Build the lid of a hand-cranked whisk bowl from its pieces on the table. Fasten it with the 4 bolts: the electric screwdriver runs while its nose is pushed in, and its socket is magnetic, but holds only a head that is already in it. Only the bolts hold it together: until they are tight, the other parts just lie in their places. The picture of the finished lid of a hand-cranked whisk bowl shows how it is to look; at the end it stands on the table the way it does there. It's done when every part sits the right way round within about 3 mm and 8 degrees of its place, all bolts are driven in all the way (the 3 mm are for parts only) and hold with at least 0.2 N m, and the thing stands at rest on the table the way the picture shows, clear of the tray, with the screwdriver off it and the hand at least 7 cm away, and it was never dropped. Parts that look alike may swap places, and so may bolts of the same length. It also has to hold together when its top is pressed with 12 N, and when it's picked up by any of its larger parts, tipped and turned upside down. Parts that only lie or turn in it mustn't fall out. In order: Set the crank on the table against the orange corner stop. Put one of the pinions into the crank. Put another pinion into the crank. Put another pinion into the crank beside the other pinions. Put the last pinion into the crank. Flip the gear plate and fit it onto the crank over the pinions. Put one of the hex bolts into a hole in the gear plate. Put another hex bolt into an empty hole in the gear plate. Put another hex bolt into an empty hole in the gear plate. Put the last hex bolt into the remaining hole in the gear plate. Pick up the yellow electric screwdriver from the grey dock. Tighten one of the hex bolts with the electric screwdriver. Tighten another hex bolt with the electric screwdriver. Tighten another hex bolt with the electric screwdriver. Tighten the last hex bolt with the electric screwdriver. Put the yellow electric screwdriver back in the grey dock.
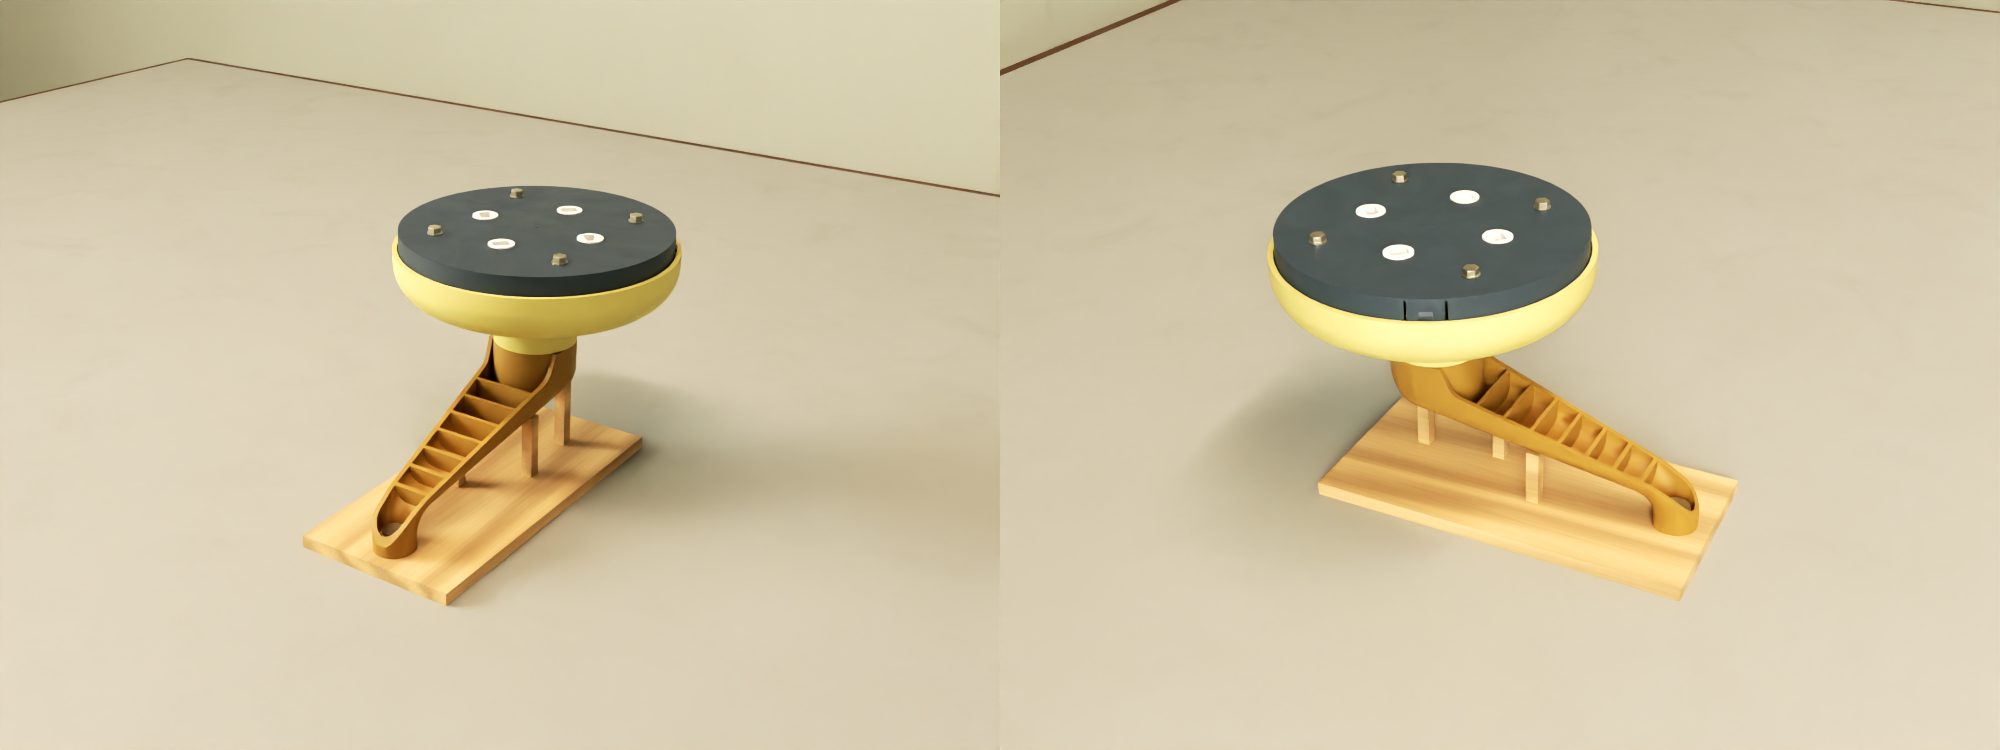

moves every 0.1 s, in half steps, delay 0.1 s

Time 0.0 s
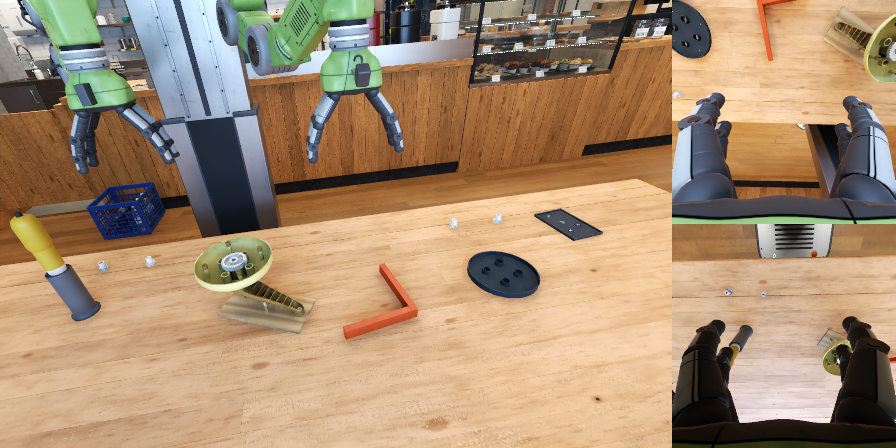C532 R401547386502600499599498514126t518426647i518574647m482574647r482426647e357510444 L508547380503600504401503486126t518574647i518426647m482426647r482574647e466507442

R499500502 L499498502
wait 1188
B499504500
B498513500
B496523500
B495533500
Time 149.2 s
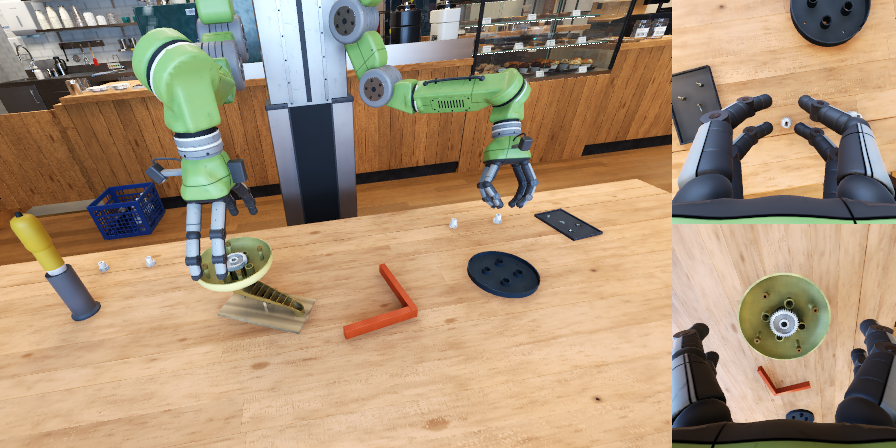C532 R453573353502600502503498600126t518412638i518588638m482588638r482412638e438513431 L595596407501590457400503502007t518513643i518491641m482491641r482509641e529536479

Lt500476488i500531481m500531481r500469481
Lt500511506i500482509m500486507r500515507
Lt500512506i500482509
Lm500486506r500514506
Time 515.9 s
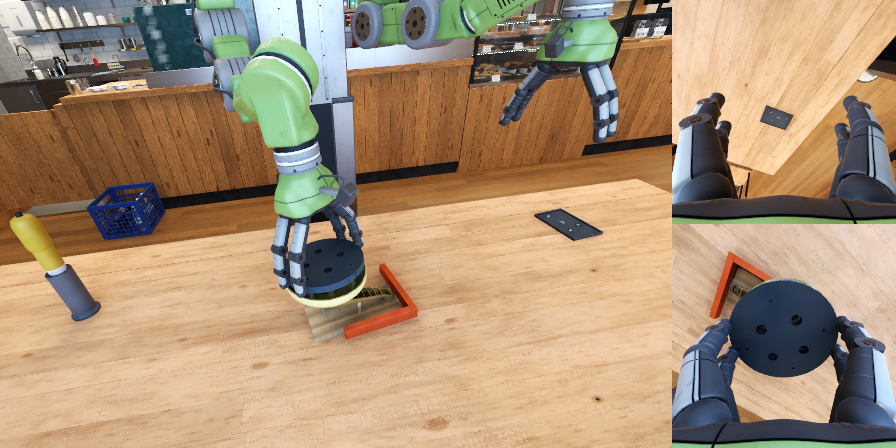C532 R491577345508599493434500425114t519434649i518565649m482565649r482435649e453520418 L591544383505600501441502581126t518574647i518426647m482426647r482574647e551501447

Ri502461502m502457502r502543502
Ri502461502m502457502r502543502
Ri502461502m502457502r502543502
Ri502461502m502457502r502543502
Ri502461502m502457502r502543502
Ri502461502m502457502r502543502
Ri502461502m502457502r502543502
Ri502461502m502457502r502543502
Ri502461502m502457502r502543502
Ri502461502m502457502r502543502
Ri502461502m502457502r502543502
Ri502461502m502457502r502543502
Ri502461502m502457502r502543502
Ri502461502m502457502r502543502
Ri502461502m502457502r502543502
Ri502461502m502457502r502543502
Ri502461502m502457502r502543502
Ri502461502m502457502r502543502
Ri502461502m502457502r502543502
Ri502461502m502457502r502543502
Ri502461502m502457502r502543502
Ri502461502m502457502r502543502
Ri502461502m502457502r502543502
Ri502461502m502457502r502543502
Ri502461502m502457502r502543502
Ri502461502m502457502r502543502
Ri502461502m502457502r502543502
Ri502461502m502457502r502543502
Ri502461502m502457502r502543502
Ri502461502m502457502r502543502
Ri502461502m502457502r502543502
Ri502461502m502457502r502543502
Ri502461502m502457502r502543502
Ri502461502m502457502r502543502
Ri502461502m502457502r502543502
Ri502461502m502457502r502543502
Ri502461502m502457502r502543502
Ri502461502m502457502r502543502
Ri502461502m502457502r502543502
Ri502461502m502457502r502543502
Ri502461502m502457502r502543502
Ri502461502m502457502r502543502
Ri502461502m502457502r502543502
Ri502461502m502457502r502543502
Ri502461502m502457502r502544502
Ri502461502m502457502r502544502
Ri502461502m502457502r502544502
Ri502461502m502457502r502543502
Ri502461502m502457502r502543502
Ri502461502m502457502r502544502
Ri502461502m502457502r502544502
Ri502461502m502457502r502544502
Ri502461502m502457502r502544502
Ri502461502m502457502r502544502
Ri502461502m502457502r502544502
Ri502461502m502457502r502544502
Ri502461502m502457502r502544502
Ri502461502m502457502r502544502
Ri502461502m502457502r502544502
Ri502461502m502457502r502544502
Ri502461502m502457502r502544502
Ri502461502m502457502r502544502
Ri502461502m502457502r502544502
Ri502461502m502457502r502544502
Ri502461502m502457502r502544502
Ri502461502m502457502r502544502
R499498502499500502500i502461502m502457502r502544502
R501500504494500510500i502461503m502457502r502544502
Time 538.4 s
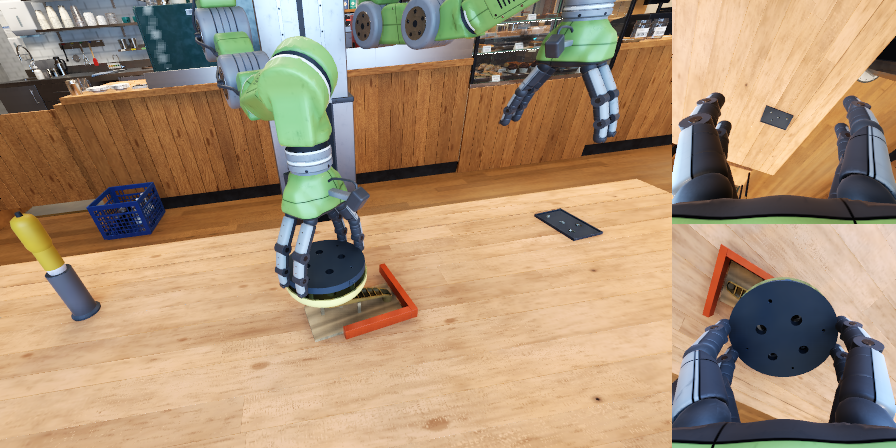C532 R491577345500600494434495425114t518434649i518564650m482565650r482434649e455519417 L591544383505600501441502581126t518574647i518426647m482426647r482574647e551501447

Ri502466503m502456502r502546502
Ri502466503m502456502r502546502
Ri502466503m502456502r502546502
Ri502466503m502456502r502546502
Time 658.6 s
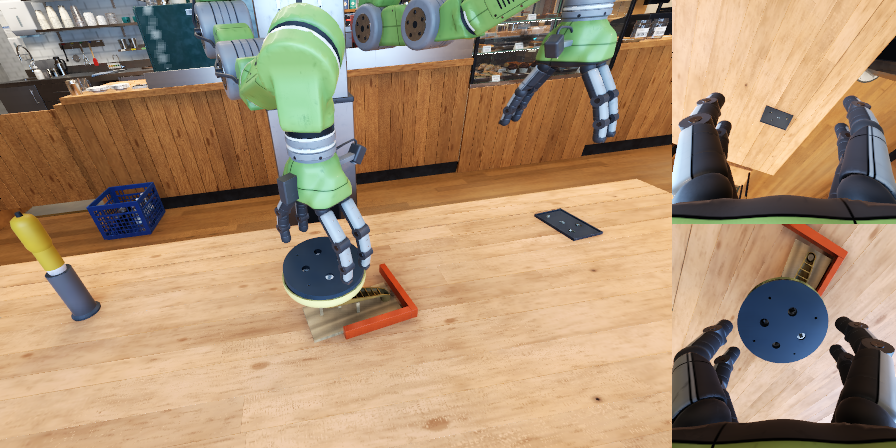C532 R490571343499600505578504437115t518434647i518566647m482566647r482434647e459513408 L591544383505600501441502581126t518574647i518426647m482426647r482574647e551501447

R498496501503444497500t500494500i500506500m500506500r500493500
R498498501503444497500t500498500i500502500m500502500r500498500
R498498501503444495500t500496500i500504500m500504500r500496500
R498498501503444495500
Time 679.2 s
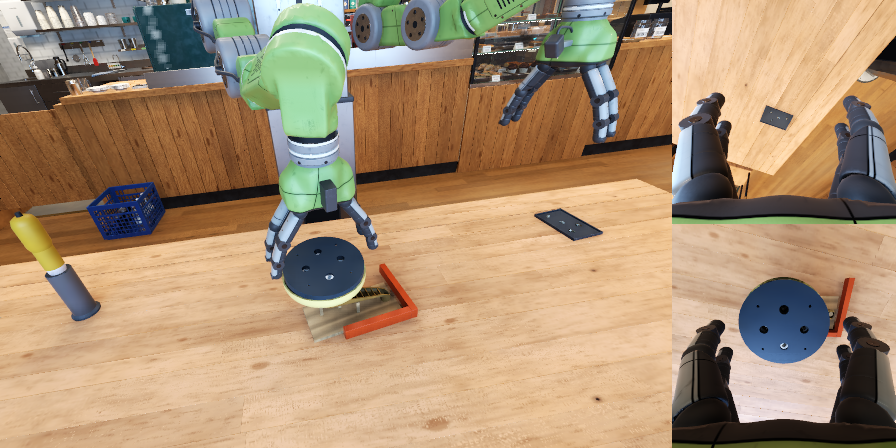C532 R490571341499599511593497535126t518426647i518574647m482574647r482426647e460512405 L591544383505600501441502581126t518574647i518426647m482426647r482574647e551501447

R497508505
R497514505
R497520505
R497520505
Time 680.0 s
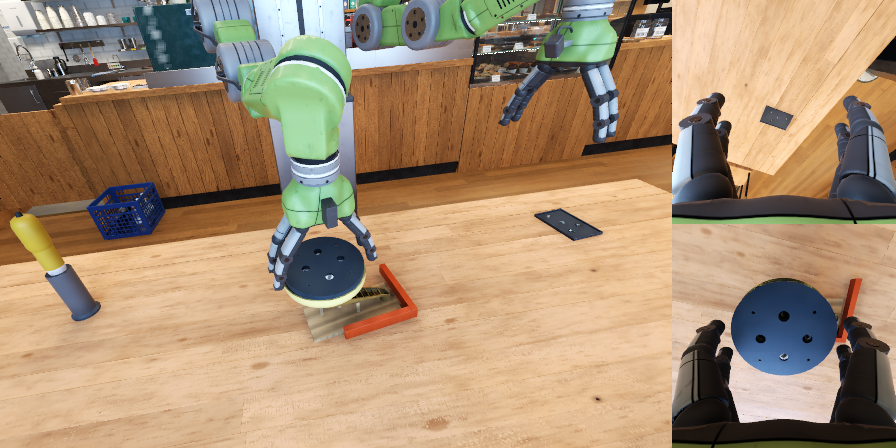C532 R490577342499599511593497535126t518426647i518574647m482574647r482426647e460514406 L591544383505600501441502581126t518574647i518426647m482426647r482574647e551501447

hold
hold
hold
R497498503
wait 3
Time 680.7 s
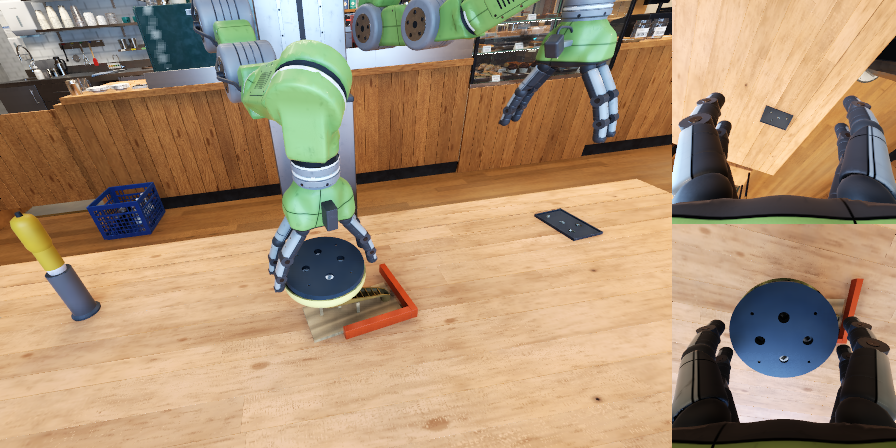C532 R490578342499599511593497535126t518427647i518574647m482574647r482427647e460514406 L591544383505600501441502581126t518574647i518426647m482426647r482574647e551501447

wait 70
Rt500501500i500499500m500499500r500501500
Rt500503501i500496501m500496501r500504501
R499500502t500509503i500487504m500487504r500513504
Rt500516504i500476505m500476505r500523505
Rt500525504i500463504m500463504r500537504
Rt500526503i500460503m500459503r500542503
hold
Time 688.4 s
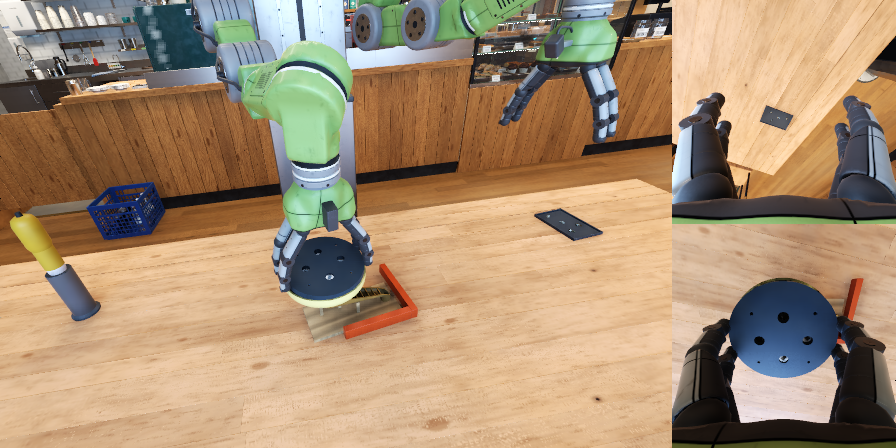C532 R490578342499599511593497535115t519434649i518565649m482565649r482434649e460514406 L591544383505600501441502581126t518574647i518426647m482426647r482574647e551501447

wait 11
Ri501461502m501460502
Ri501461502m501460502r501540502
Ri501461502m501461502r501541502
Rt498525503i501461503r501541503
R497496503i501461503m501460503r501540503
R497494503i501461503m501460503r501540503
Ri501461503m501460503r501540503
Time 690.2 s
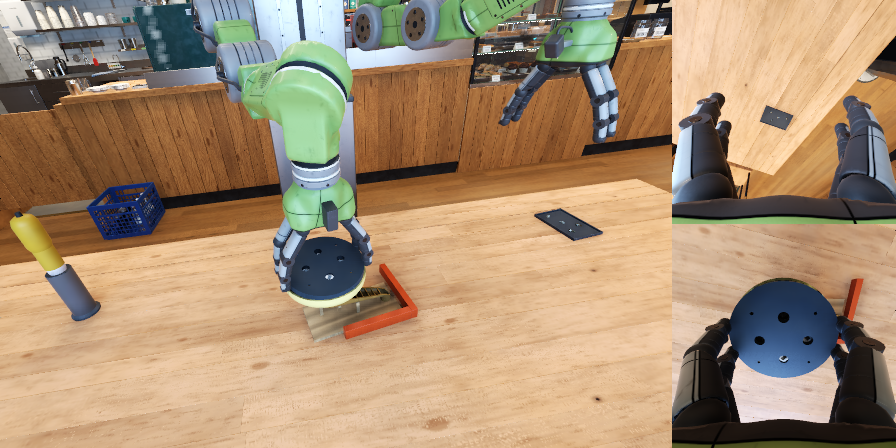C532 R490578343498599512593497535114t519435649i518565649m482565649r482435649e460514406 L591544383505600501441502581126t518574647i518426647m482426647r482574647e551501447

R498496501i501461502m501460502r501540502
Ri501461502m501460502r501540502
Ri501461502m501460502r501540502
Ri501461503m501460503r501540503
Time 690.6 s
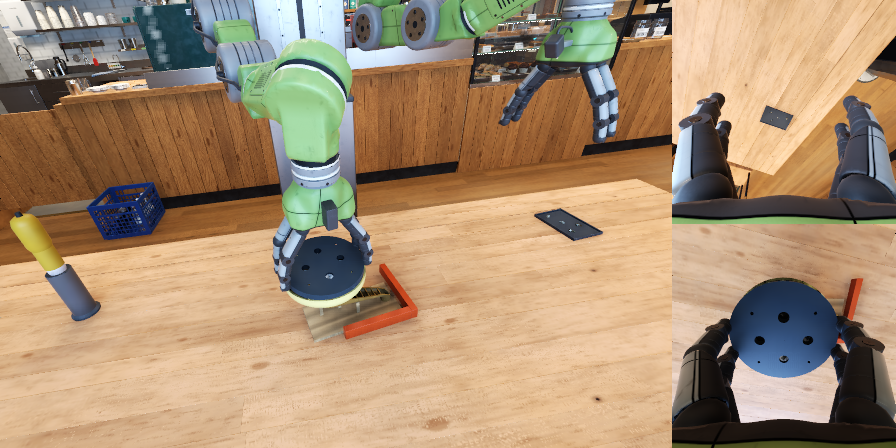C532 R490578342499599512593497535110t519436649i518563650m482563650r482436650e460514406 L591544383505600501441502581126t518574647i518426647m482426647r482574647e551501447

Ri501463502m501462502r501539502
Ri501463502m501462502r501539502
Ri501463502m501462502r501539502
Ri501463502m501462502r501539502
Ri501463502m501462502r501539502
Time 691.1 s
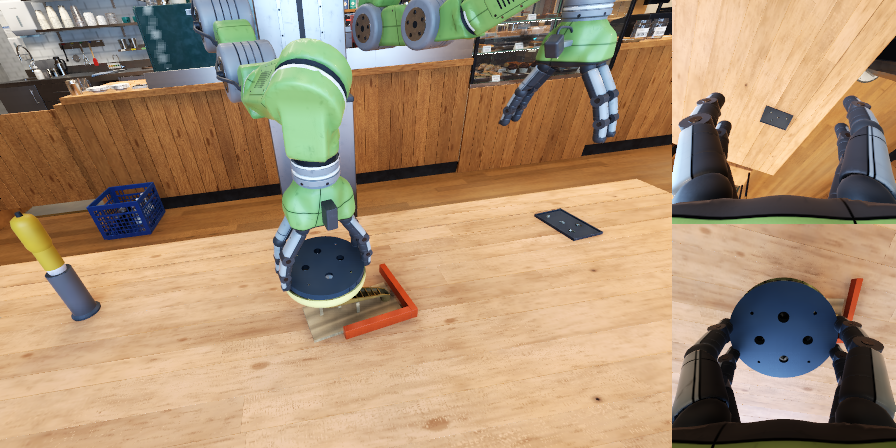C532 R490578342499599511593497535110t519436649i518563650m482563650r482436650e460514406 L591544383505600501441502581126t518574647i518426647m482426647r482574647e551501447

Ri501463502m501462502r501539502
Ri501463502m501462502r501539502
Ri501463502m501462502r501539502
Ri501463502m501462502r501539502
Ri501463502m501462502r501539502
Ri501463502m501462502r501539502
Ri501463502m501462502r501539502
Ri501463502m501462502r501539502
Ri501463502m501462502r501539502
Ri501463502m501462502r501539502
Ri501463502m501462502r501539502
Ri501463502m501462502r501539502
Ri501463502m501462502r501539502
Ri501463502m501462502r501539502
Ri501463502m501462502r501539502
Ri501463502m501462502r501539502
Ri501463502m501462502r501539502
Ri501463502m501462502r501539502
Ri501463502m501462502r501539502
Ri501463502m501462502r501539502
Ri501463502m501462502r501539502
Ri501463502m501462502r501539502
Ri502463502m502462502r501539502
Ri502463502m502462502r502539502
Ri502463502m502462502r502539502
Ri502463502m502462502r502539502
Ri502463502m502462502r502539502
Ri502463502m502462502r502539502
Ri502463502m502462502r502539502
Ri502463502m502462502r502539502
Ri502463502m502462502r502539502
Ri502463502m502462502r502539502
Ri502463502m502462502r502539502
Ri502463502m502462502r502539502
Ri502463502m502462502r502539502
Ri502463502m502462502r502539502
Ri502463502m502462502r502539502
Ri502463502m502462502r502539502
Ri502463502m502462502r502539502
Ri502463502m502462502r502539502
Ri502463502m502462502r502539502
Ri502463502m502462502r502539502
Ri502463502m502462502r502539502
Ri502463502m502462502r502539502
Ri502463502m502462502r502539502
Ri502463502m502462502r502539502
Ri502463502m502462502r502539502
Ri502463502m502462502r502539502
Ri502463502m502462502r502539502
Ri502463502m502462502r502539502
Ri502463502m502462502r502539502
Ri502463502m502462502r502539502
Ri502463502m502462502r502539502
Ri502463502m502462502r502539502
Ri502463502m502462502r502539502
Ri502463502m502462502r502539502
Ri502464502m502462502r502539502
Ri502464502m502462502r502539502
Ri502464502m502462502r502539502
Ri502463502m502462502r502539502
Ri502464502m502462502r502540502
Ri502464502m502462502r502540502
Ri502464502m502462502r502540502
Ri502464502m502462502r502539502
Ri502464502m502462502r502540502
Ri502464502m502462502r502540502
Ri502464502m502462502r502540502
Ri502464502m502462502r502540502
Ri502464502m502462502r502540502
Ri502464502m502462502r502540502
Ri502464502m502462502r502540502
Ri502464502m502462502r502540502
Ri502464502m502462502r502540502
Ri502464502m502462502r502540502
Ri502464502m502462502r502540502
Ri502464502m502462502r502540502
Ri502464502m502462502r502540502
Ri502464502m502462502r502540502
Ri502464502m502462502r502540502
Ri502464502m502462502r502540502
Ri502464502m502462502r502540502
Ri502464502m502462502r502540502
Ri502464502m502462502r502540502
Ri502464502m502462502r502540502
Rt498523502i502464502m502462502r502540502
Ri502464502m502462502r502540502
Ri502464502m502462502r502540502
Ri502464502m502462502r502540502
Ri502464502m502462502r502540502
Ri502464502m502462502r502540502
Ri502464502m502462502r502540502
Ri502464502m502462502r502540502
Ri502464502m502462502r502540502
Ri502464502m502462502r502540502
Ri502464502m502462502r502540502
Ri502464502m502462502r502540502
Ri502464502m502462502r502540502
Ri502464502m502462502r502540502
Ri502464502m502462502r502540502
Ri502464502m502462502r502540502
Ri502464502m502462502r502540502
Ri502464502m502462502r502540502
Ri502464502m502462502r502540502
Ri502464502m502462502r502540502
Ri502464502m502462502r502540502
Ri502464502m502462502r502540502
Ri502464502m502462502r502540502
Ri502464502m502462502r502540502
Ri502464502m502462502r502540502
Ri502464502m502462502r502540502
Ri502464502m502462502r502540502
Ri502464502m502462502r502540502
Ri502464502m502462502r502540502
Ri502464502m502462502r502540502
Ri502464502m502462502r502540502
Ri502464502m502462502r502540502
Ri502464502m502462502r502540502
Ri502464502m502462502r502540502
Ri502464502m502462502r502540502
Ri502464502m502462502r502540502
Ri502464502m502462502r502540502
Ri502464502m502462502r502540502
Ri502464502m502462502r502540502
Ri502464502m502462502r502540502
Ri502464502m502462502r502540502
Ri502464502m502462502r502540502
Ri502464502m502462502r502540502
Ri502465502m502462502r502540502
Ri502465502m502462502r502540502
Ri502465502m502462502r502540502
R499494504498502499500i502465502m502462502r502540502
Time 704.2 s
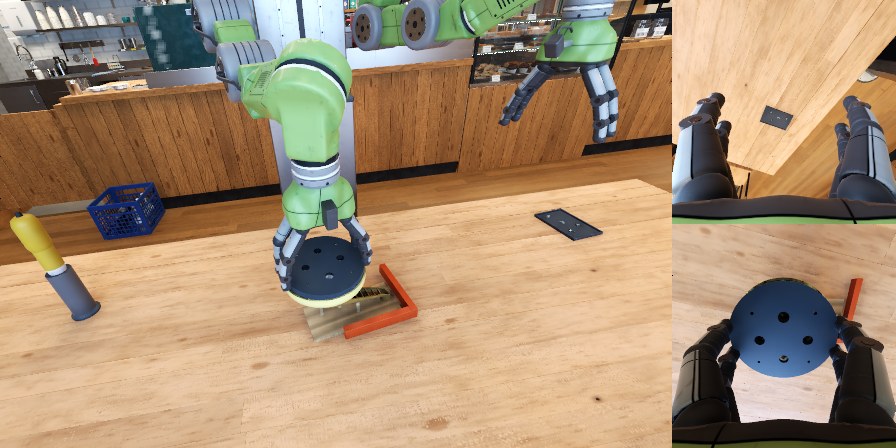C532 R490578342499599511593497535111t518436649i518563650m482563650r482436650e460514406 L591544383505600501441502581126t518574647i518426647m482426647r482574647e551501447

Ri502465502m502462502r502540502
Ri502465502m502462502r502540502
Rt501526500i500460498m500460498r500541498
hold
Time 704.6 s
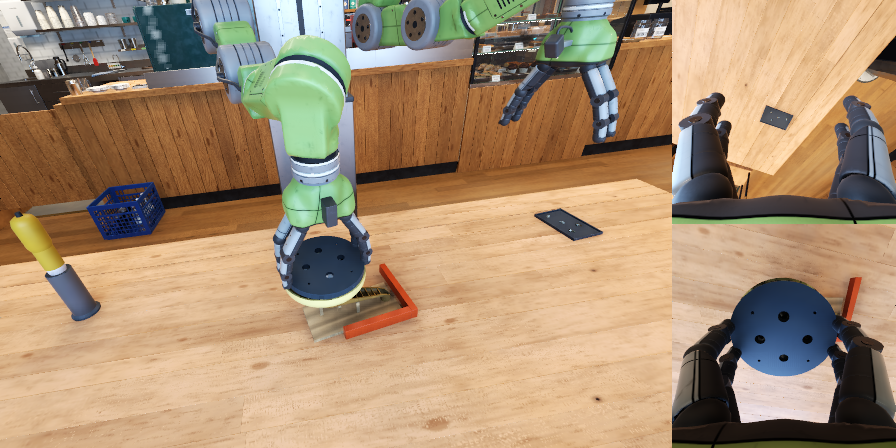C532 R490577342499599510594497535108t518438649i518562650m482562650r482438650e460514407 L591544383505600501441502581126t518574647i518426647m482426647r482574647e551501447

Rt500526500
Ri500461499
Rr500541500
hold
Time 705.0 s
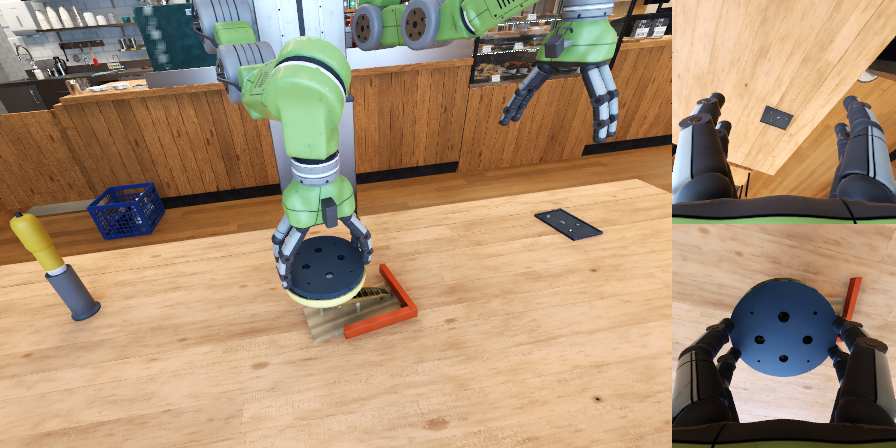C532 R490577342499599510594497535107t519438648i518561649m482562649r482438649e460514407 L591544383505600501441502581126t518574647i518426647m482426647r482574647e551501447

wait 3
Ri501461500
Ri501461500m501460500r501541500
Ri501461500m501460500r501541500
Ri501461500m501460500r501541500
Ri501461500m501460500r501541500
Ri501461500m501460500r501541500
Ri501461500m501460500r501541500
Ri501461500m501460500r501541500
Ri501461500m501460500r501541500
Ri501461500m501460500r501541500
Ri502461500m502460500r502541500
Ri502461500m502460500r502541500
Rt498526502i502461500m502460500r502541500
Ri502461500m502460500r502541500
Ri502461500m502460500r502541500
Ri502461500m502460500r502540500
Ri502461500m502460500r502540500
Ri502461500m502460500r502540500
Ri502461500m502460500r502540500
Ri502461500m502460500r502540500
Ri502461500m502460500r502540500
Ri502461500m502460500r502540500
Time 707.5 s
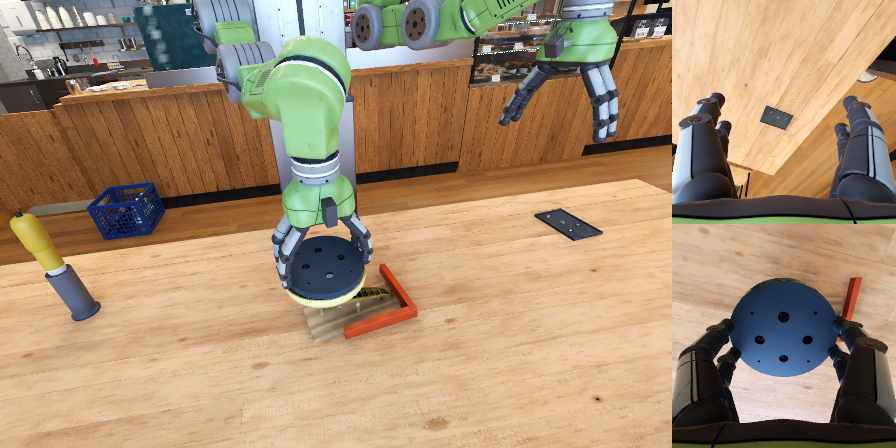C532 R490577342499599510594497535108t518437648i518561649m482562649r482438649e460514407 L591544383505600501441502581126t518574647i518426647m482426647r482574647e551501447

Ri502461500m502460500r502540500
Ri502461500m502460500r502540500
Ri502461500m502460500r502540500
Ri503461500m503460500r503540500
Ri503461500m503460500r503540500
Ri503461500m503460500r503540500
Ri503461500m503460500r503540500
Ri503461500m503460500r503540500
Ri503461500m503460500r503540500
Ri503461500m503460500r503540500
Ri503461500m503460500r503540500
Ri503461500m503460500r503540500
Ri503461500m503460500r503540500
Ri503461500m503459500r503541500
Ri503461500m503459500r503541500
Ri503461500m503459500r503540500
Rt498527502i503461500m503459500r503540500
Ri503461500m503459500r503541500
Ri503461500m503459500r503541500
Ri503461500m503459500r503540500
Ri503461500m503459500r503540500
Ri503462500m503459500r503540500
Ri503462500m503459500r503540500
Ri504462500m504459500r503540500
Ri504462500m504459500r504540500
Ri504462500m504459500r504540500
Ri504462500m504459500r504540500
Ri504462500m504459500r504540500
Ri504462500m504459500r504540500
Ri504462500m504459500r504540500
Ri504462500m504459500r504540500
Ri504462500m504459500r504540500
Ri504462500m504459500r504540500
Ri504462500m504459500r504541500
Ri504462500m504459500r504541500
Ri504462500m504459500r504540500
Ri504462500m504459500r504540500
R497498503498500501500i504462500m504459500r504540500
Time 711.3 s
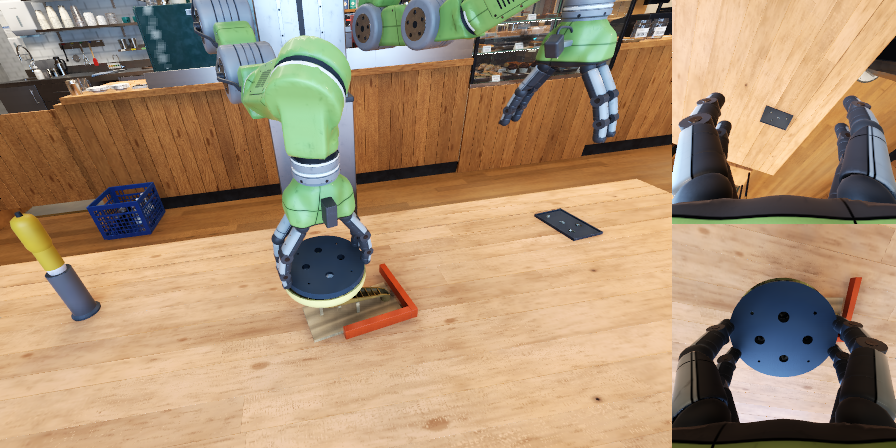C532 R490577342499599510594497535108t518437648i518561649m482562649r482438649e460514407 L591544383505600501441502581126t518574647i518426647m482426647r482574647e551501447

R495500504491500498500i504462500m504459500r504541500
R493500506488500495500i504462500m504459500r504541500
R492506508493500498500t501523498i500463496m500463496r500538496
R493516506t501513495i500476493m500476492r500525493
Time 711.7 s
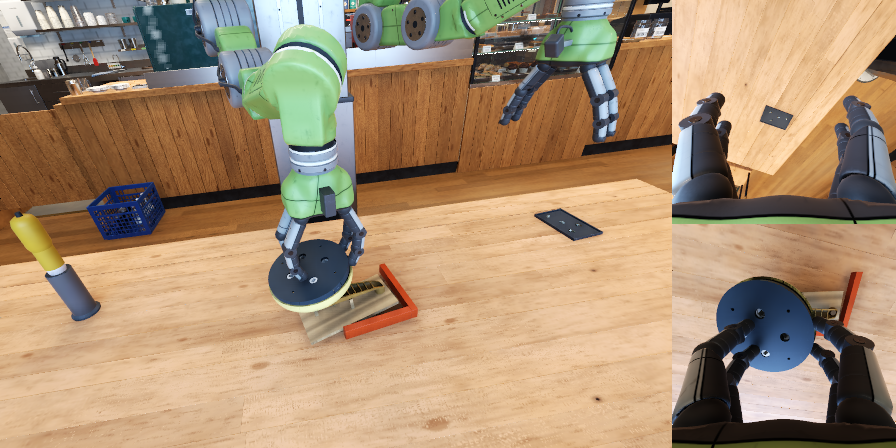C532 R490575342501600503594498535058t517461650i518535650m482535651r482465650e459517409 L591544383505600500441502581126t518574647i518426647m482426647r482574647e551501447

R495518504502500499500t501489496i500519497m500518496r500480497
R497500497500500500500t500477498i500532498m500532498r500466499
Rt500474500i500534500m500534500r500464501
Rt500487500m500519499
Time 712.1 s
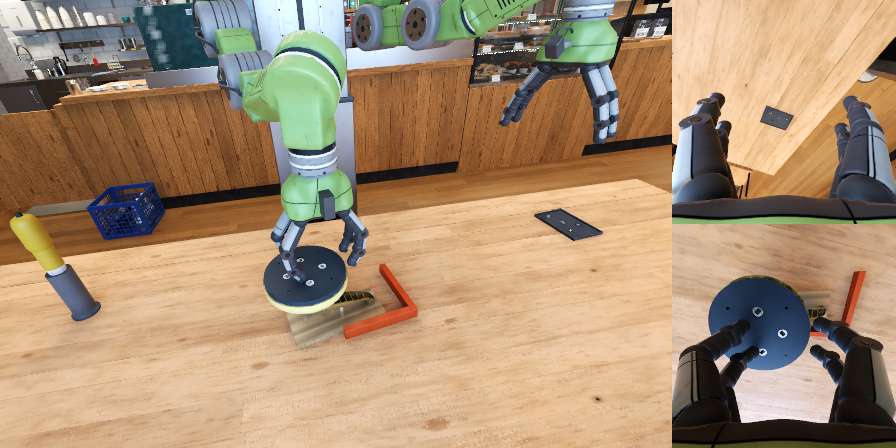C532 R490576342501600503594498535090t518446646i518552647m482552647r482448647e458518410 L591544382505600501441502581126t518574647i518426647m482426647r482574647e551501446

Ri500506500m500506500r500493500
hold
hold
hold
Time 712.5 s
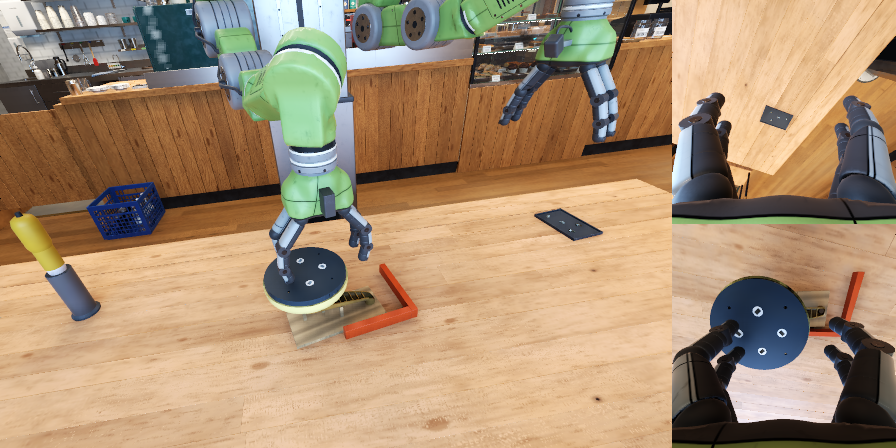C532 R490576342501600503594498535100t518442647i518558647m482558647r482441647e458518410 L591544383505600501441502581126t518574647i518426647m482426647r482574647e551501447

hold
hold
hold
hold
hold
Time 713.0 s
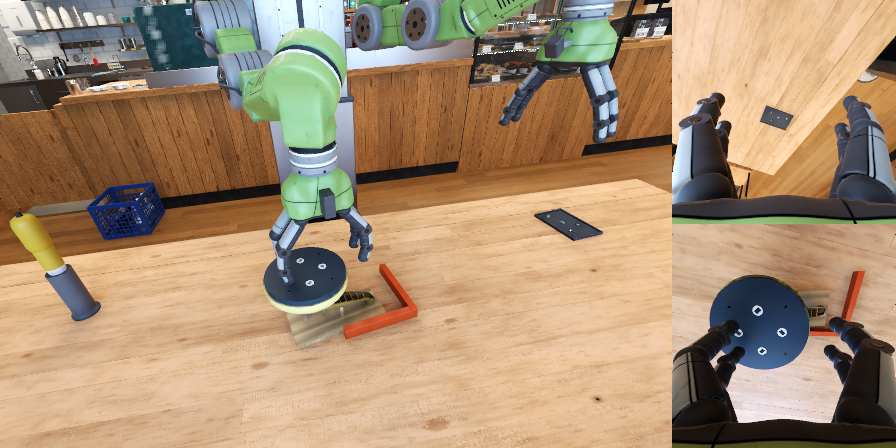C532 R490576342501600503594498535100t518442647i518558647m482558647r482441647e458518410 L591544383505600501441502581126t518574647i518426647m482426647r482574647e551501447

hold
hold
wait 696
R492496500
R487494499
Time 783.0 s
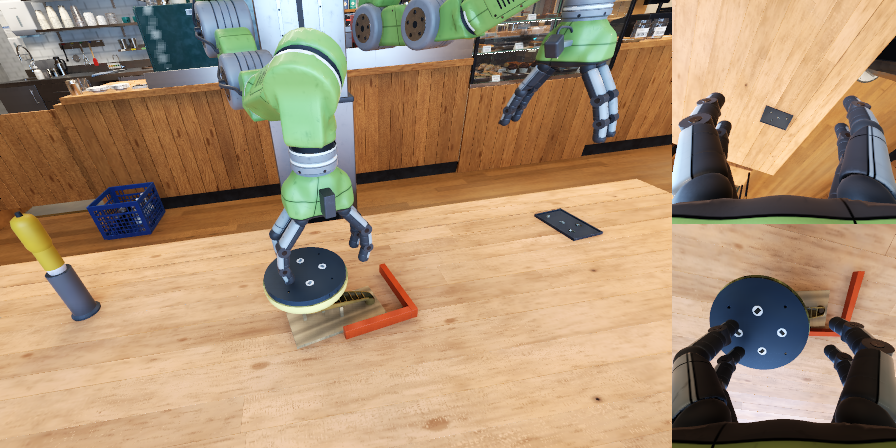C532 R490576342501600503594498535100t518442647i518558647m482558647r482441647e458518410 L591544383505600501441502581126t518574647i518426647m482426647r482574647e551501447

R483494498
R481494499t500499500i500501500m500501500
R481494499498500499500
R481498499t500499500r500499500
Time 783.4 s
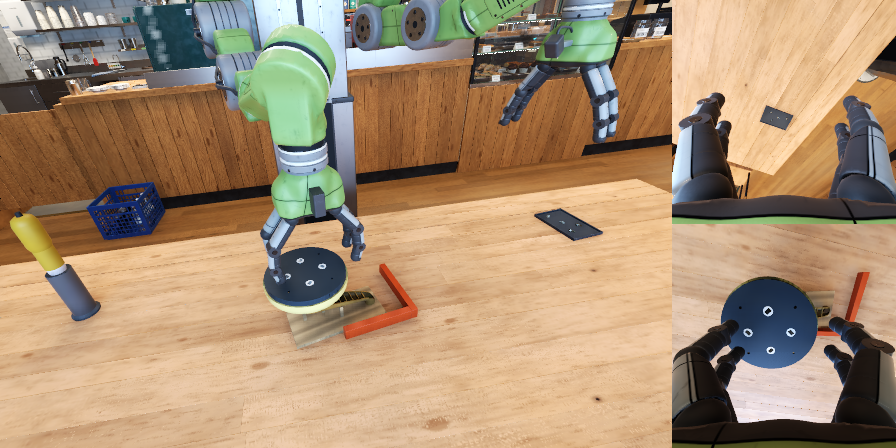C532 R486574341501600503594498535101t518441647i518559647m482559647r482441647e456519411 L591544383505600501441502581126t518574647i518426647m482426647r482574647e551501447

R483502498498500499500
R485500498t500499500i500501500m500501500
R485502500498500499500
R488502501498500499500
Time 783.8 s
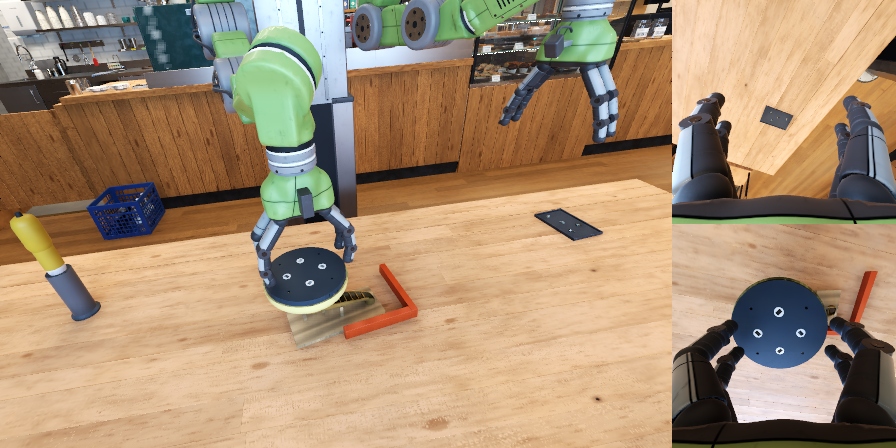C532 R484575340502600501594498535102t518441647i518559647m482559647r482441647e455520411 L591544383505600501441502581126t518574647i518426647m482426647r482574647e551501447

R492500502498500499500
hold
hold
hold
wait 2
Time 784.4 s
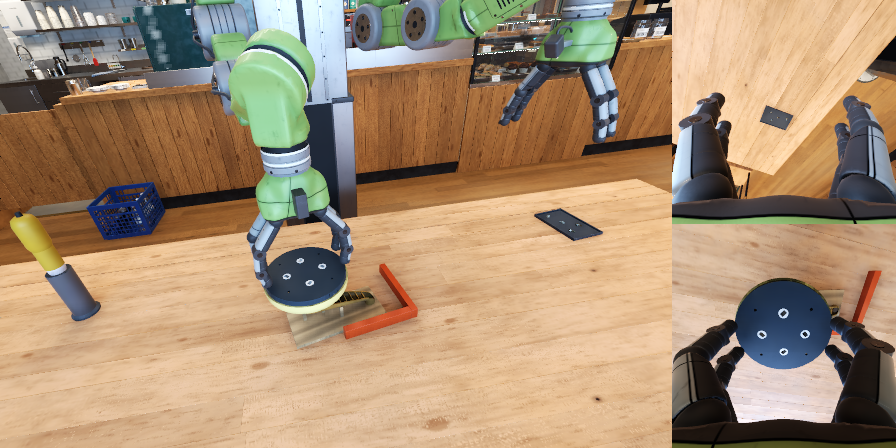C532 R483575340503600500594498535103t518440647i518560647m482559647r482441647e454521412 L591544383505600501441502581126t518574647i518426647m482426647r482574647e551501447

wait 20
R498500501
R498502501
R498504501
R496506501
R497506503
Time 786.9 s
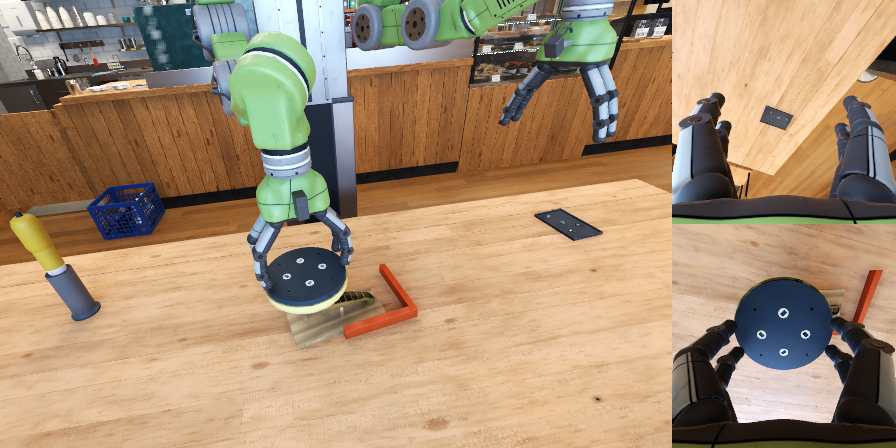C532 R483576340503600500594497535103t518440647i518560647m482559647r482441647e454521412 L591544383505600501441502581126t518574647i518426647m482426647r482574647e551501447

R497504503
R499502502
R498502501
R499502502
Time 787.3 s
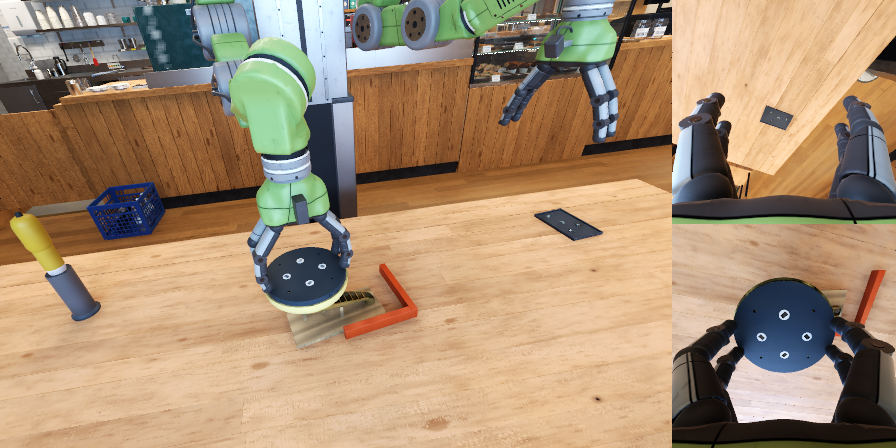C532 R483577340503600500594498535103t518440647i518560647m482560647r482441647e454521412 L591544383505600501441502581126t518574647i518426647m482426647r482574647e551501447

R499502502
R499502502500498500500r500499500
hold
R499500502500498500500
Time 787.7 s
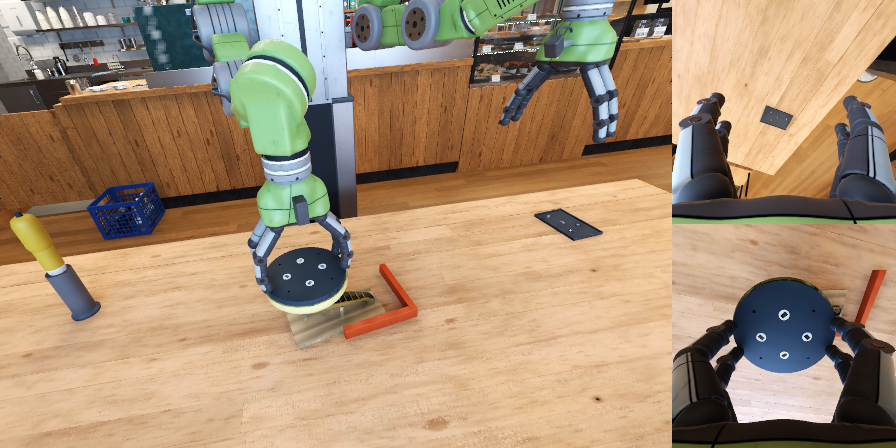C532 R483578340502600500593498536103t518440647i518560647m482560647r482440647e454521412 L591544383505600501441502581126t518574647i518426647m482426647r482574647e551501447

R499500502500498500500
R499500502500498500500
R498500501500498500500
R498500501500498500500
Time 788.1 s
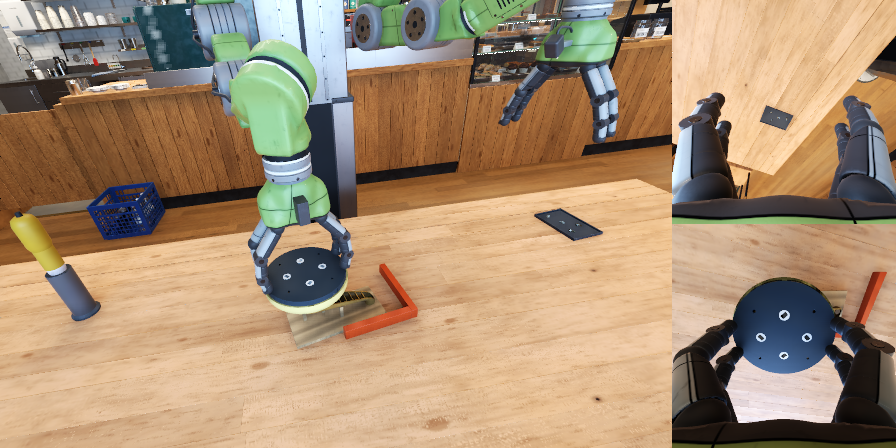C532 R483578340502600500593498537103t518440647i518560647m482560647r482440647e454521412 L591544383505600501441502581126t518574647i518426647m482426647r482574647e551501447

R497498503500498500500
Rr500501500
R499500502500498500500
hold
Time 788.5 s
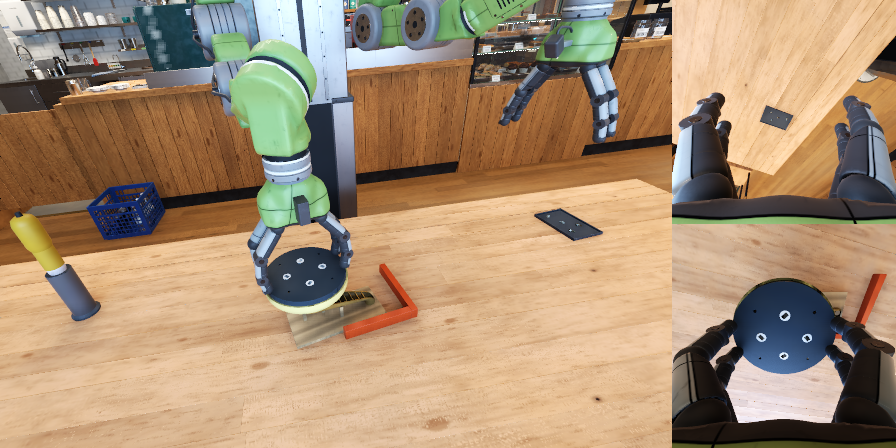C532 R482578340502600500593498538104t518440647i518560647m482560647r482440647e454521412 L591544383505600501441502581126t518574647i518426647m482426647r482574647e551501447

R499500502500498500500
hold
R499500502499498498500
hold
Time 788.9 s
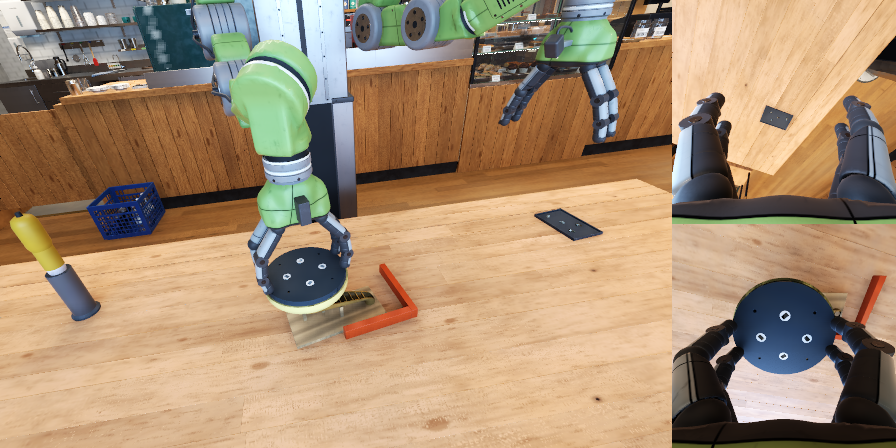C532 R483578340502600500592498539104t518440646i518560647m482560647r482440647e454521412 L591544383505600501441502581126t518574647i518426647m482426647r482574647e551501447

R499500502500498500500
hold
R498500501500498500500
hold
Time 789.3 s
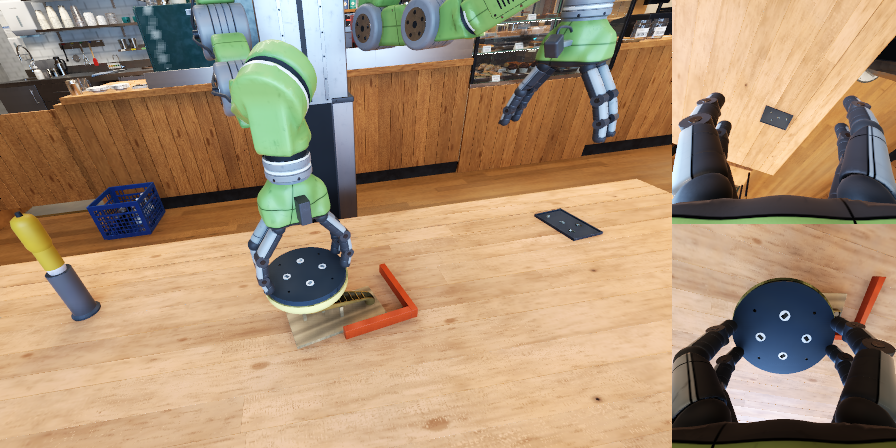C532 R483578340502600500592498540104t518440646i518560647m482560647r482440647e454521412 L591544383505600501441502581126t518574647i518426647m482426647r482574647e551501447

R497500503500498500500
hold
R499500502500498500500
R498500501500498500500
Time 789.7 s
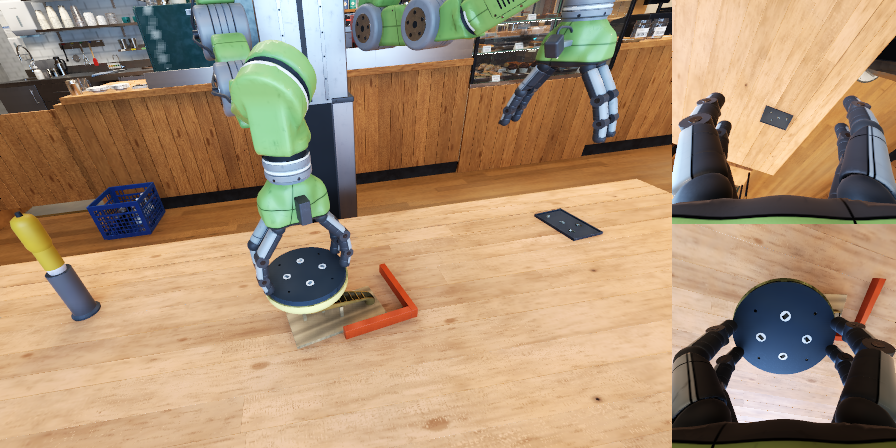C532 R483578340502600500591498541104t518440646i518560647m482560647r482440647e454521412 L591544383505600501441502581126t518574647i518426647m482426647r482574647e551501447

R499500502500498500500
R499500502500498500500
hold
R498500501500498500500
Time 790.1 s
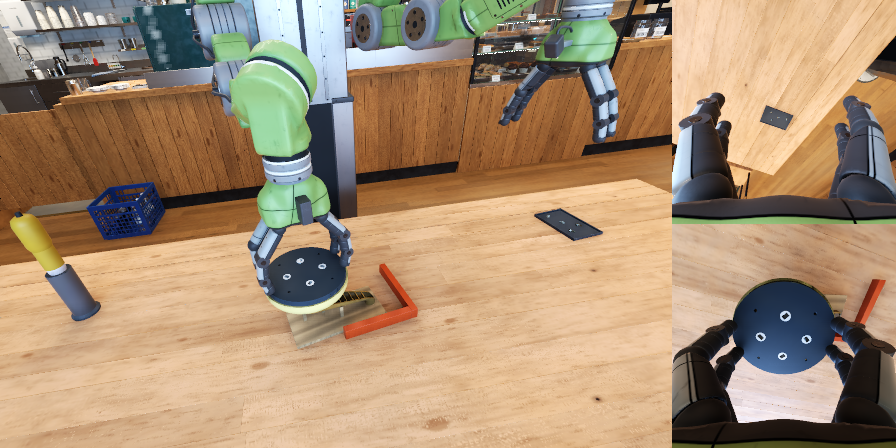C532 R483578340502600500590498543104t518440646i518560647m482560647r482440647e454521412 L591544383505600501441502581126t518574647i518426647m482426647r482574647e551501447

hold
R499500502500498500500r500499500
hold
R499500502500498500500
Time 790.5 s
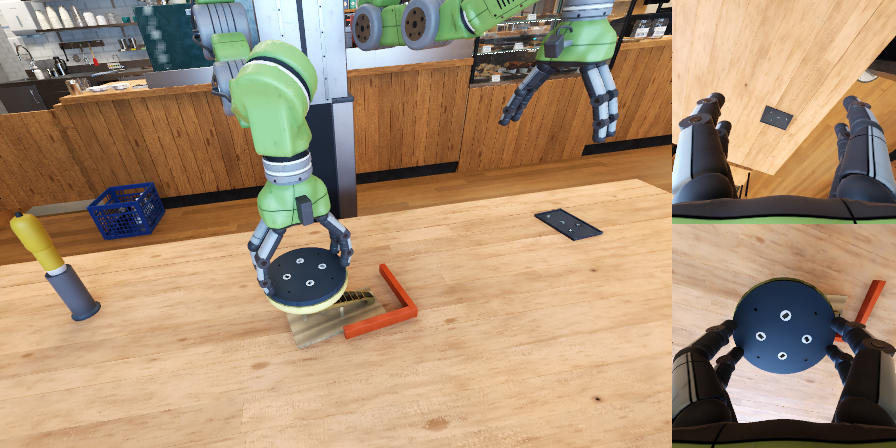C532 R483578340502600501590498544104t518440646i518560647m482560647r482440647e454521412 L591544383505600501441502581126t518574647i518426647m482426647r482574647e551501447

hold
R499498502499498498500r500501500
R499498502499496498500
R497500503
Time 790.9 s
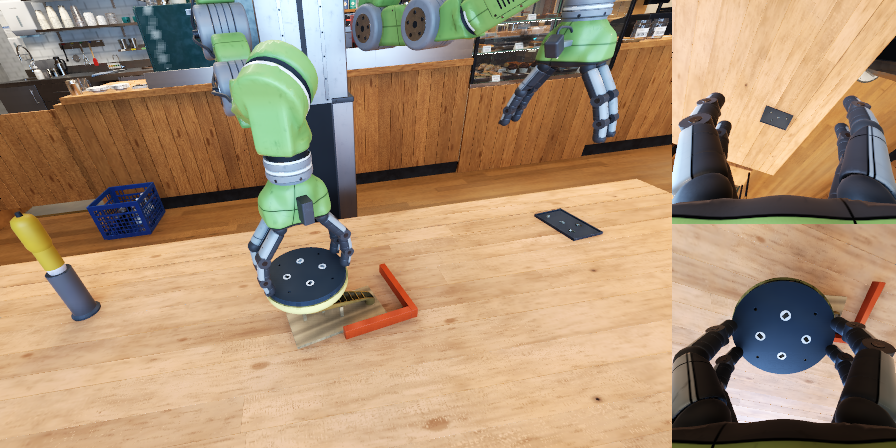C532 R483578340503600501589497545104t518440646i518560647m482560647r482439647e454521412 L591544383505600501441502581126t518574647i518426647m482426647r482574647e551501447

hold
R498500501498498501500
hold
R499500502500498500500
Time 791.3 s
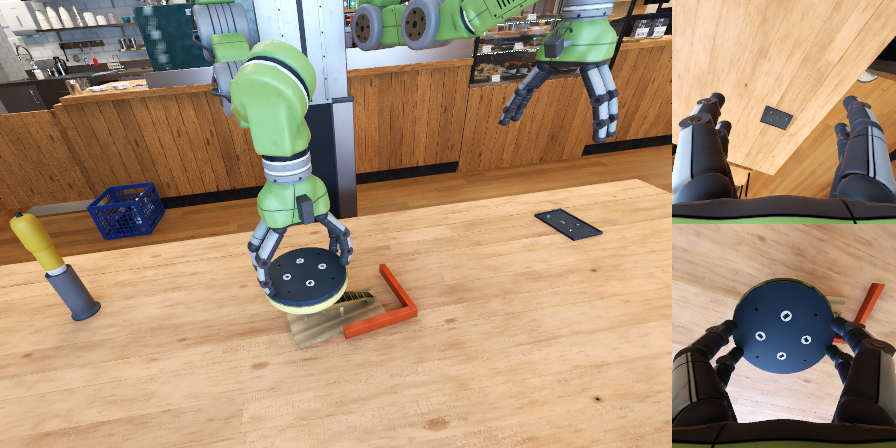C532 R483578340502600500588498547104t518440646i518560647m482560647r482440647e454521412 L591544383505600501441502581126t518574647i518426647m482426647r482574647e551501447

hold
R497500503500498500500
hold
hold
